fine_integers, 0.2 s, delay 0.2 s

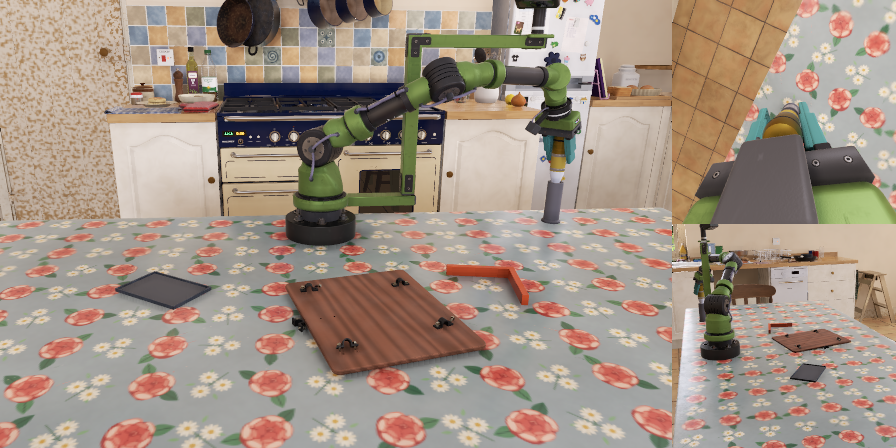R -67 619 174, -29 34 -90, 79 61 -2, 41. Camera 1259 -83 433, -95 9 -31, 9 100 1
-6675,61925,17443,-11953,-24307,-2564,4140

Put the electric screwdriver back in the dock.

-6644,61992,16893,-11948,-24312,-2561,3116
